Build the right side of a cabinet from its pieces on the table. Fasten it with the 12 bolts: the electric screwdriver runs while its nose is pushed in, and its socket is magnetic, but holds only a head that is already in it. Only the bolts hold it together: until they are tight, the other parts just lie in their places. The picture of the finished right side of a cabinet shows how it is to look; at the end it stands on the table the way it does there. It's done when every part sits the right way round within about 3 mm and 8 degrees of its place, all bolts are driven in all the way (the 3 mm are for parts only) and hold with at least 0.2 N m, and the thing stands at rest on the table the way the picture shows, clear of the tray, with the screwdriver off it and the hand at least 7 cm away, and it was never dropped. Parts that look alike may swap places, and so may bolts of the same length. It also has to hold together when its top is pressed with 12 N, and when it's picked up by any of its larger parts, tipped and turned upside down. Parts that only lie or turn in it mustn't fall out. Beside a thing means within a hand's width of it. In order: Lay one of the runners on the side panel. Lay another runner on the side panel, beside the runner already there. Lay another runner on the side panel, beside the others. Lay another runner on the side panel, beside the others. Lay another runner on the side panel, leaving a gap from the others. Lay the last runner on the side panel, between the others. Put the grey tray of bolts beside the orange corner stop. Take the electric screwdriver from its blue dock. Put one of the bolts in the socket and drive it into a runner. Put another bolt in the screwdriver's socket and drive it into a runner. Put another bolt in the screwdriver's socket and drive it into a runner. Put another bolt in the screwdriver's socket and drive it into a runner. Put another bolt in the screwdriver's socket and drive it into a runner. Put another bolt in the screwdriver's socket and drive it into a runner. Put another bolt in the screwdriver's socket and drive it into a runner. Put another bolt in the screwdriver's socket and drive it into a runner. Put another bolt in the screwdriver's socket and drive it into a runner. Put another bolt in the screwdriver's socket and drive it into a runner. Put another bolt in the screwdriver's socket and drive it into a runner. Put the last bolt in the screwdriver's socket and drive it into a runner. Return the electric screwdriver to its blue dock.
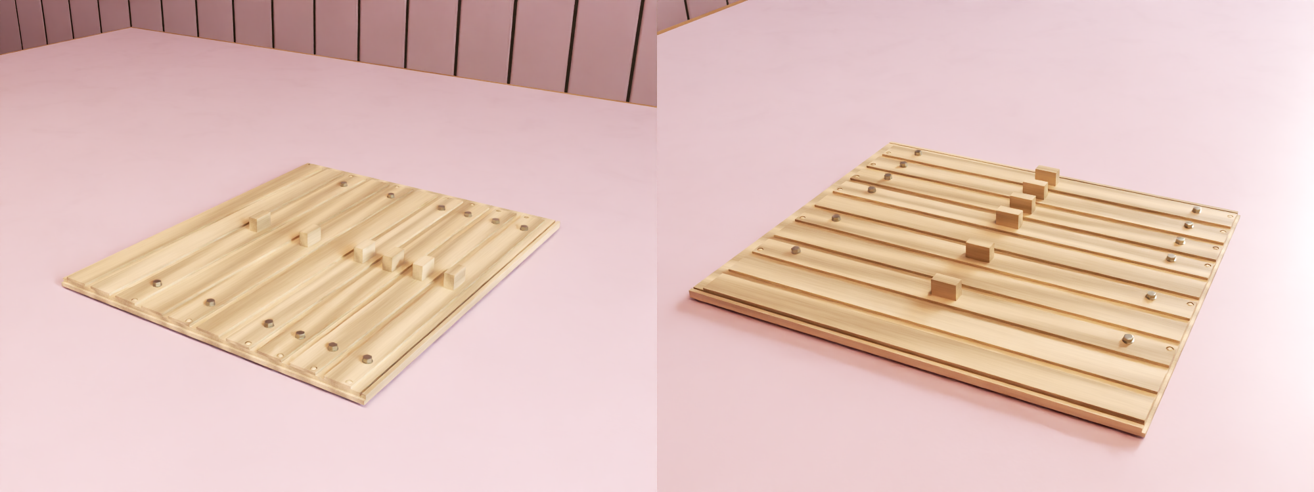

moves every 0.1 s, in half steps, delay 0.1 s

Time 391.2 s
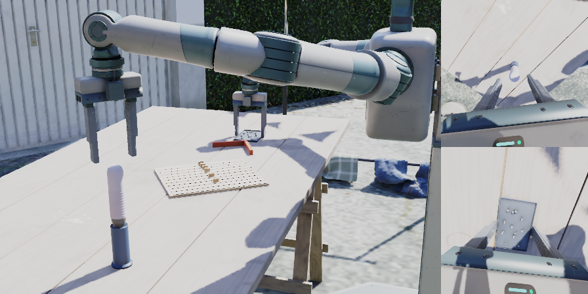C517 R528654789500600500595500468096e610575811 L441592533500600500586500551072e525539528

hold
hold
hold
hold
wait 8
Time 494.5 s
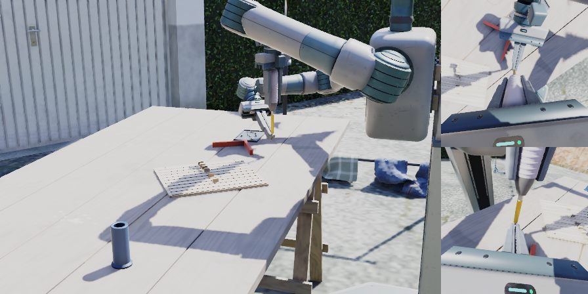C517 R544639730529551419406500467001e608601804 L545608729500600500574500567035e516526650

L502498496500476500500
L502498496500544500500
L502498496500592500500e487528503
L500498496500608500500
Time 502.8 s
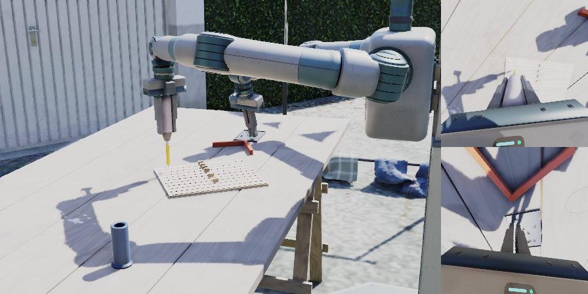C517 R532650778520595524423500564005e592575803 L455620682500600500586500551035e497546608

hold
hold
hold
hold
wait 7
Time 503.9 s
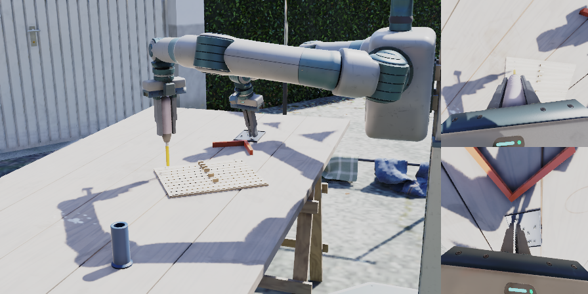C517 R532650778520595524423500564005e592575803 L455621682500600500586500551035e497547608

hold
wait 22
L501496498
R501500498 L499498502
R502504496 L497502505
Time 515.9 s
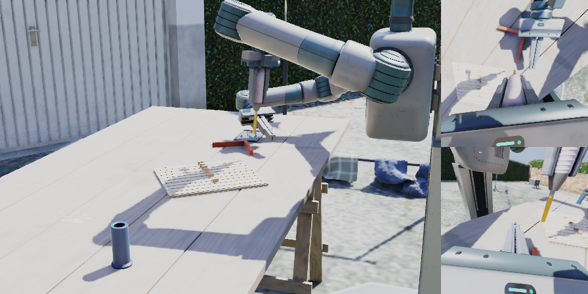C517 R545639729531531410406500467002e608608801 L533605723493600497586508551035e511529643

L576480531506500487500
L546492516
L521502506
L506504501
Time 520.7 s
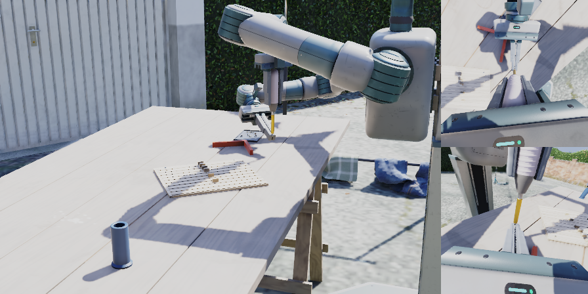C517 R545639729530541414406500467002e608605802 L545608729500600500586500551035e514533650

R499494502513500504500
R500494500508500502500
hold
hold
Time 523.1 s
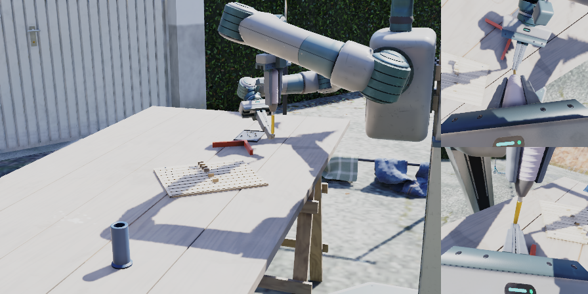C517 R545639730528550418406500467001e608600804 L545608728500600501580500559035e513532650

L501496498500612500500
L501496498500588500500
L501494498500536500500
L502494496500492500500
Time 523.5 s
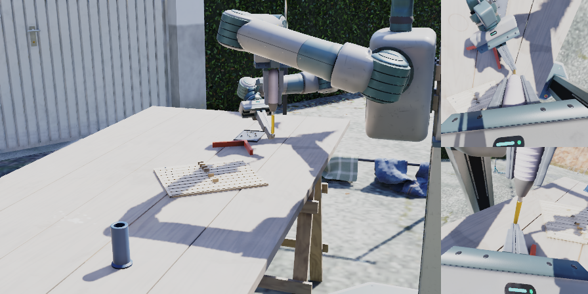C517 R545639730528550418406500467000e608600804 L545608729500600500600500500035e512537650

L504492497
L502492496502486501500
hold
hold
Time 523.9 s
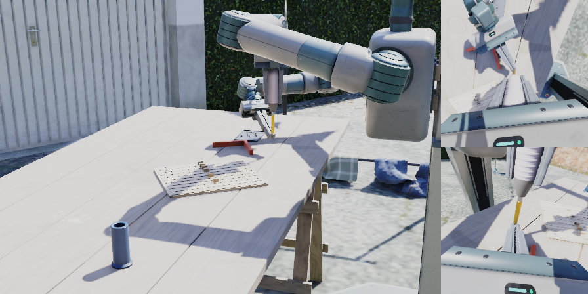C517 R545638730528550418406500467002e608600804 L545608729500600500600500504035e512536650

L501494498500500500500
hold
hold
hold
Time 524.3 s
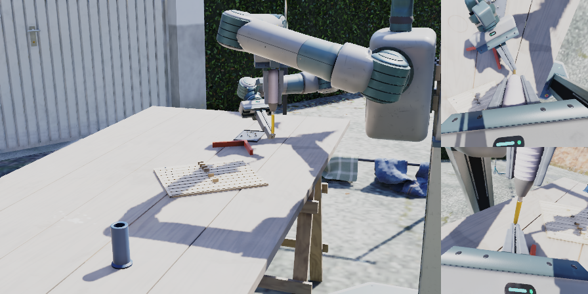C517 R545638730528550418406500467002e608600804 L545608729500600500600500504035e512536650

hold
hold
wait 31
R502502496502500501514 L501496498
R502502496502500501508
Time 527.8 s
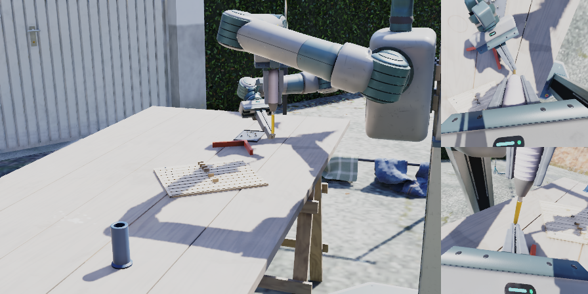C517 R545638730528550418406500467007e608600804 L545608729500600500600500504035e512536650

R501500498
R500498500 L502494496
R499496506 L500490496
R493496519 L496486491500498500500
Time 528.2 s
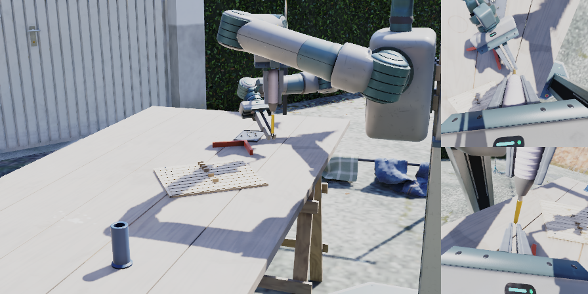C517 R545639730528550418406500467010e608600804 L545608729500600500600500504035e512536650

R488498534503502499500 L488484483500494500500
R484502555511504492500 L471490468500486500500e483492467
R486506573524506483503 L451502451500478500500
R487508589544514470503 L430516434500468500500
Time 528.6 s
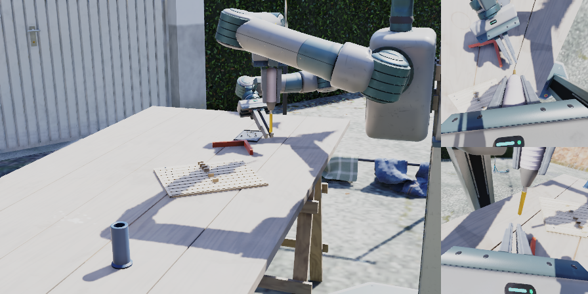C517 R542639737528552419405503469010e608599804 L542606726500600500600500509035e511535648

R490512600562520461497 L416528422500464500500
R491512607576528455500 L409532417500460500500
R493514613583534454500 L408534416500460500500
R492514615588540459500 L415534420500460500500
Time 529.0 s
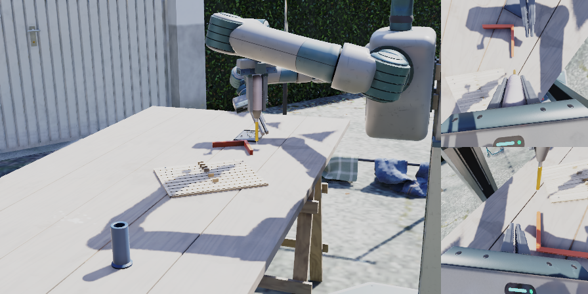C517 R540642754533570437406532486005e603590805 L528611713500600501595500530035e505537634

R491514616591544465500 L423534426500464500500
R491514616592548472500 L443530440500472500500
R490512615593550479500 L459526457500482500500
R491510616591552487500 L479518474499490502500e495508479
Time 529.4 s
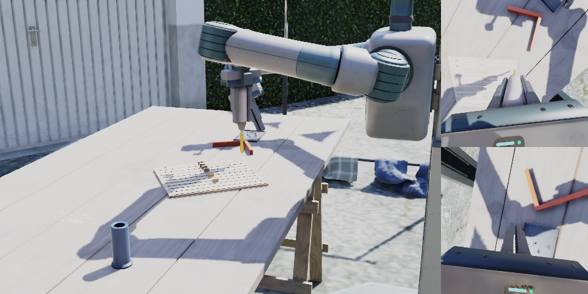C517 R538644774537588469417546532005e598580805 L516618702501600501588499548035e500541619

R491508616591554496500e480462495 L491512487
R490508609586552502500 L499504493
R489508599577546507500 L502500496500500500500
R489512575559536507500
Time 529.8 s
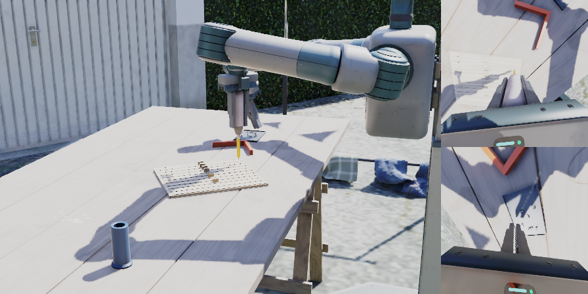C517 R537646793536593505435521573005e596574805 L514620700500600500586500551035e499541617

R492514552541524507500
R496514527524512505500
R499512511
R501508503 L504496497
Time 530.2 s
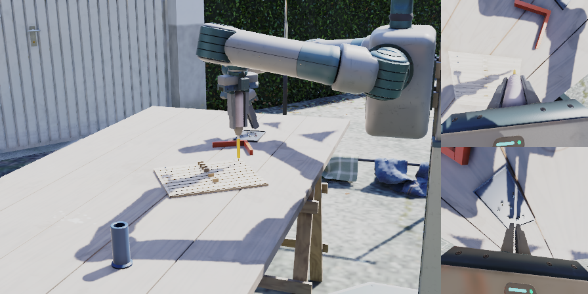C517 R535649802535591521446501584005e595573804 L514621699500600500586500551035e499542616

R501506498
hold
hold
L501496498
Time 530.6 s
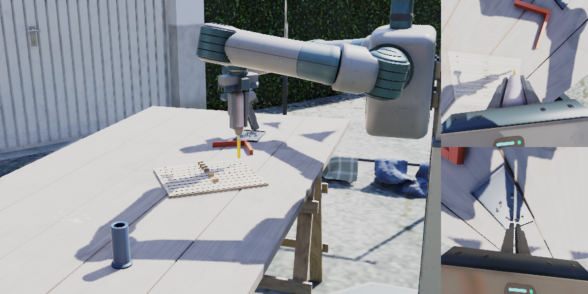C517 R535650802534591522446500584005e594574804 L514621699500600500586500551035e499542616

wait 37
L501496498
R501500498 L500500500
R501502498 L496502503
R503506499 L495506506
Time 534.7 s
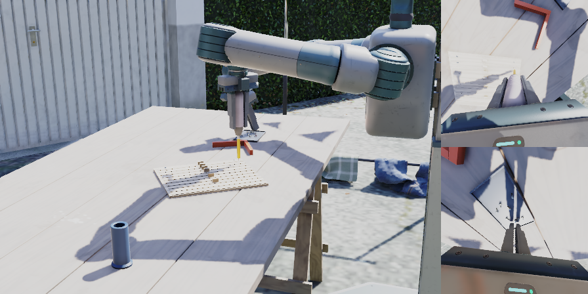C517 R535650802534591522446500584005e594574804 L514621700500600500586500551035e499542617

R503508499 L492508507
R503510499 L495510506
R501508498 L496508503
R501504498 L500506500
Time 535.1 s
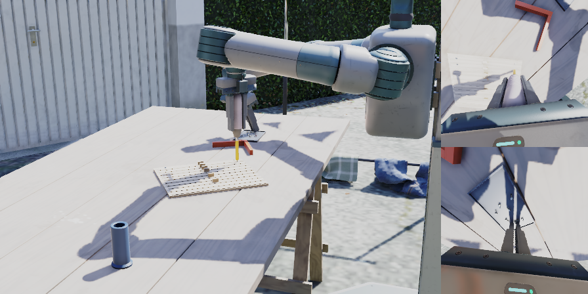C517 R535652803534591522446500584005e594575804 L512623701500600500586500551035e499543618

R501502498 L499504497
hold
hold
hold
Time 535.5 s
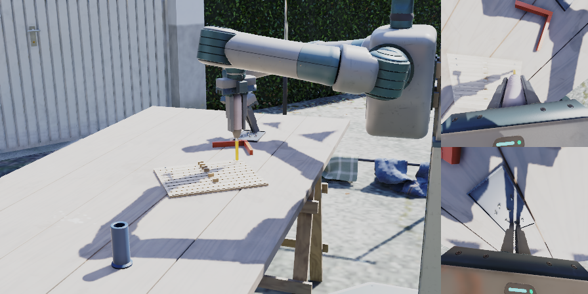C517 R535653803534591522446500584005e594576804 L512623701500600500586499551035e499544618

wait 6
L500500496
L498496495
L501496494
L504498493
L505498498
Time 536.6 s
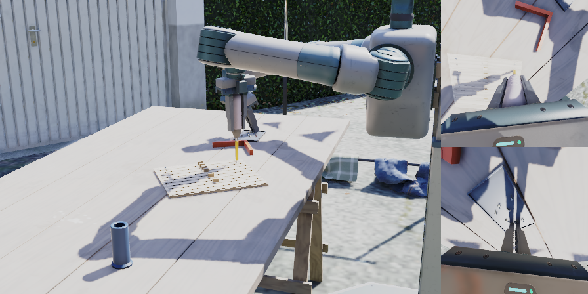C517 R535653803534591522446500584005e594576804 L512623701500600501586499551035e498544618

L505494503
L503494504
L498494504
L496496500
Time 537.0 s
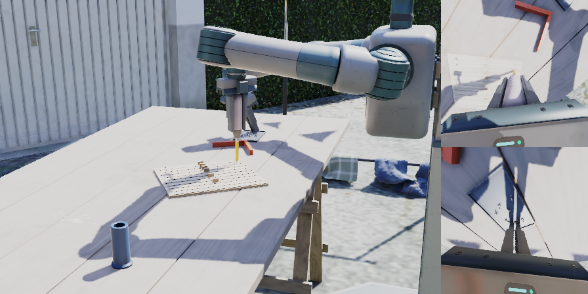C517 R535653803534591522446500584005e594576804 L512623701500600500586500551035e499544618

L496496496
L497496492
L500496491
L504496493
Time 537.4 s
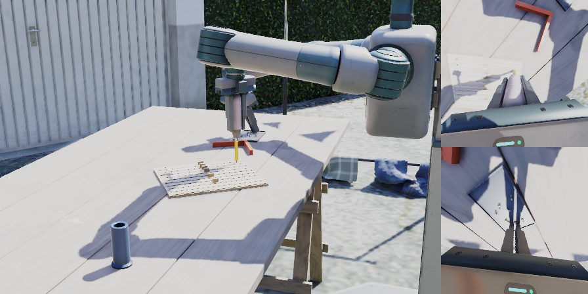C517 R535653803534591522446500584005e594576804 L512623701501600500586499551035e498544618

L506496496
hold
L504496500
L500496500
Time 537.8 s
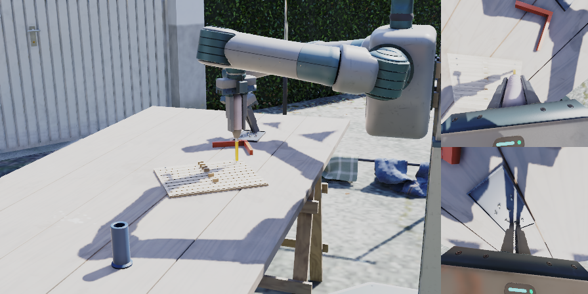C517 R535653803534591522446500584005e594576804 L512623701500600501586500551035e498544618

L497496501
hold
L499494497
L501494494
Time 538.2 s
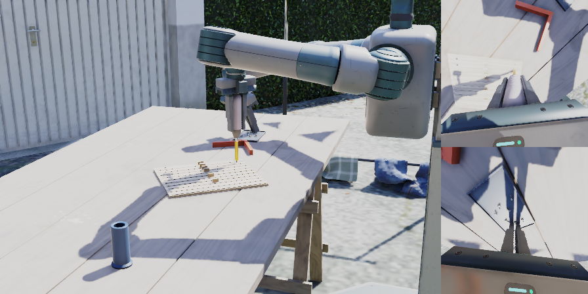C517 R535653803534591522446500584005e594576804 L512623701500600500586500551035e498544618

L503496495
hold
L502500496
hold
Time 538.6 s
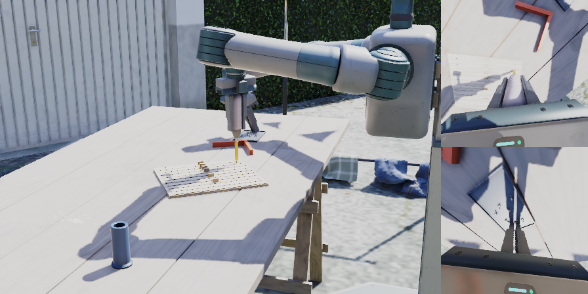C517 R535653803534591522446500584005e594576804 L512623701500600501586499551035e498544618

hold
L501496498
hold
hold
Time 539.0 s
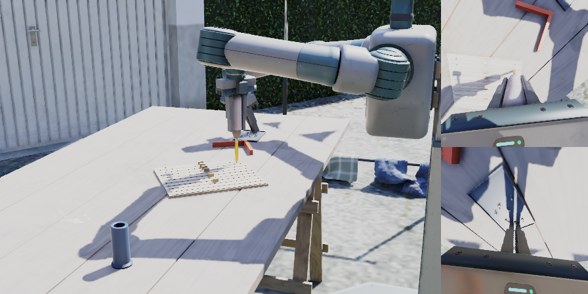C517 R535653803534591522446500584005e594576804 L512624701500600501586499551035e498544617

hold
hold
hold
hold
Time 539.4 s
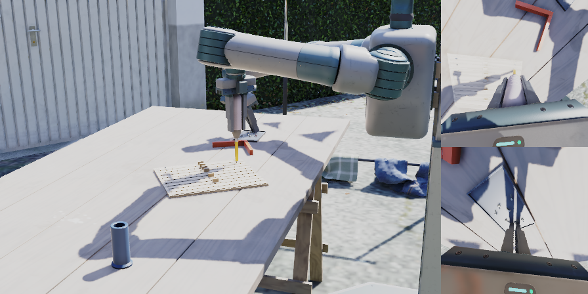C517 R535653803534591522446500584005e594576804 L512624701500600501586500551035e498544618

hold
hold
hold
L501498498
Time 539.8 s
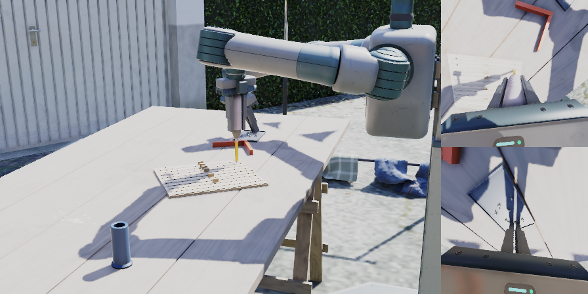C517 R535653803534591522446500584005e594576804 L512624701500600501586499551035e498544618

R501498498 L501504498
L499508497
L499508497
R501498498500500500504 L500506496
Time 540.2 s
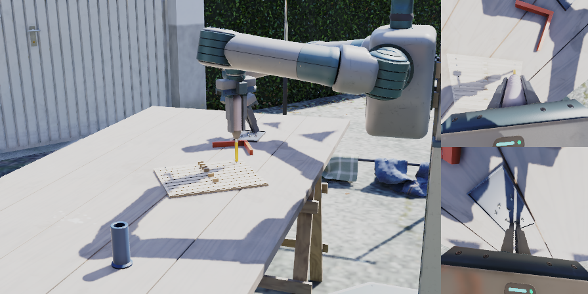C517 R535653803534591522446500584005e594576804 L512625701500600501586499551035e498545618

R501498498500500500504 L503508495
L504508496
L504508497
R501498498500500500491
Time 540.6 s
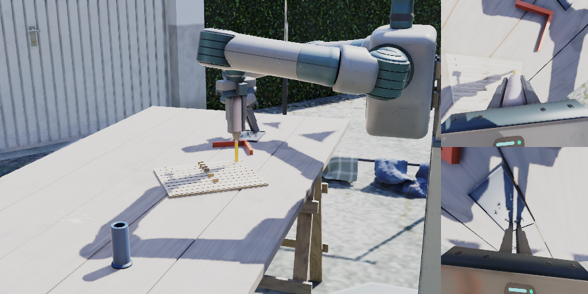C517 R535653803534591522446500584009e594576804 L512625701500600501586499551035e498545618

L501506498
L499506497
hold
L502508496
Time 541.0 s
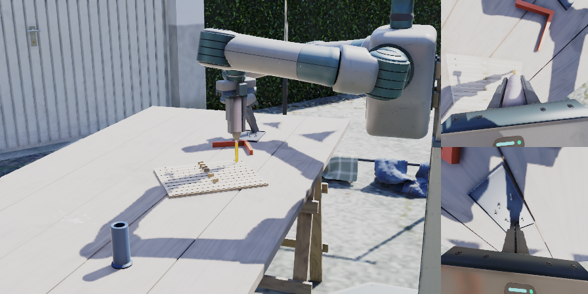C517 R535653803534591522446500584002e594576804 L512625701500600500586500551035e498545618

hold
hold
hold
L502508496
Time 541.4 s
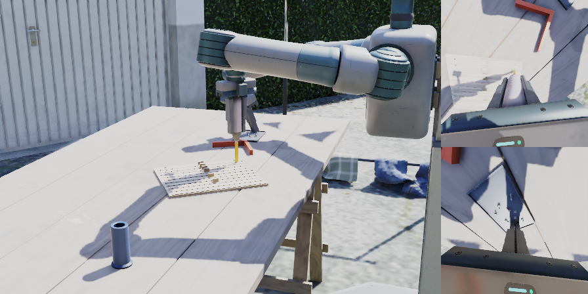C517 R535653803534591522446500584002e594576804 L512626701500600501586500551035e498545618

hold
hold
hold
hold
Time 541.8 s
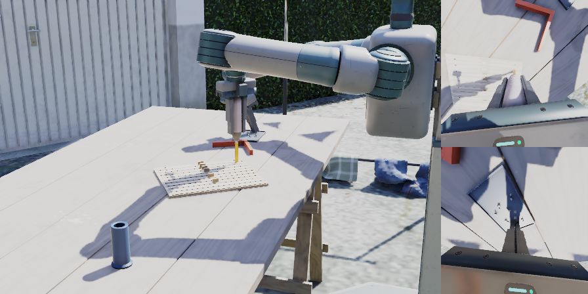C517 R535653803534591522446500584002e594576804 L512626701500600501586500551035e498546618

L502508496
hold
hold
R501496498
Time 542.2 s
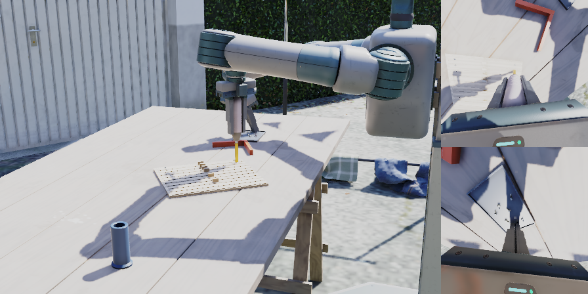C517 R535653803534591522446500584002e594576804 L512626701500600501586500551035e498546618

hold
R502492496
R502488496
R502482496
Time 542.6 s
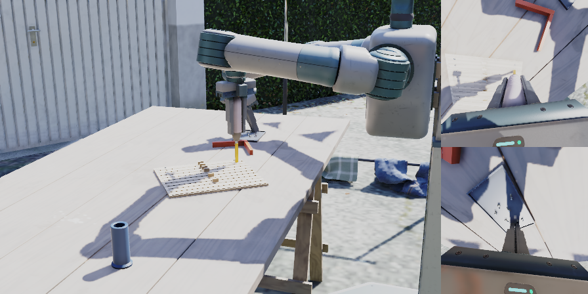C517 R535653803534591522446500584002e594575804 L512626701500600501586500551035e498546618

R501480498
R500482500
R500486500
hold
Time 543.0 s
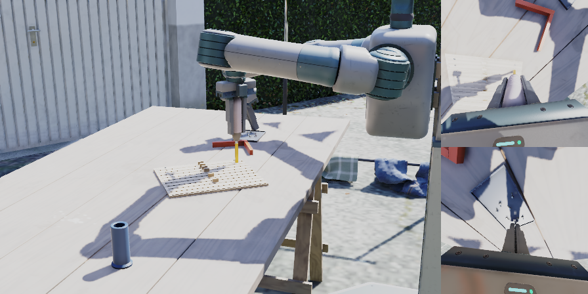C517 R535650803534591522446500584002e594574804 L512626701500600501586500551035e498546618

R501494498
hold
hold
hold
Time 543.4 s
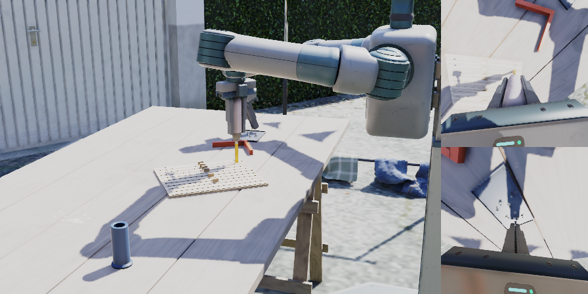C517 R535649803534591522446500584002e595574804 L512626701500600501586500551035e498546618

hold
hold
hold
hold
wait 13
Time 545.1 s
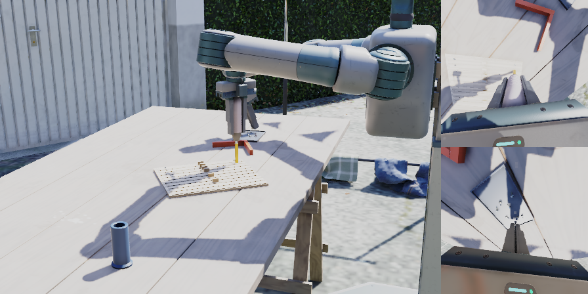C517 R535649803534591522446500584002e595574804 L512626701500600501586500551035e498546618

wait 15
R501492498 L500504496
R501486498 L500500496
R501476489494496499500 L504498497496500503500
R504470475484490496500 L508496502494500508500
